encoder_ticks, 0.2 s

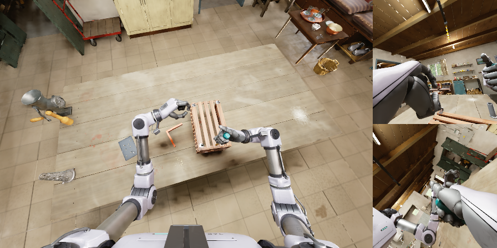R joints -2 28 108 131 -86 17, 318 -135 355, -70 68 20, 71 70 8, 0, tips 65 97 79, 21 36 75, 5 32 69, -11 32 67, -28 43 74. L joints 8 -7 110 73 -70 -33, 498 -10 318, 8 -85 -51, -57 38 -73, 1, tips 16 -35 108, 22 -59 110, 5 -44 74, -11 -40 66, -27 -38 59. Torso joints 702. Base. Head 0 69. Camera 216 0 869, 36 0 -93, 0 -100 0
2030,2371,3280,3541,1068,2246,0,65,97,79,21,36,75,5,32,69,-11,32,67,-28,43,74,2142,1967,3302,2879,1249,1671,1,16,-35,108,22,-59,110,5,-44,74,-11,-40,66,-27,-38,59,702,0,0,2048,2048,2831

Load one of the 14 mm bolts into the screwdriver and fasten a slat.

2031,2371,3280,3538,1067,2243,0,64,95,80,21,37,69,5,35,63,-11,34,62,-28,44,71,2143,1967,3302,2879,1249,1670,2,16,-35,109,22,-59,110,5,-44,74,-12,-40,66,-27,-38,59,702,0,0,2048,2047,2831
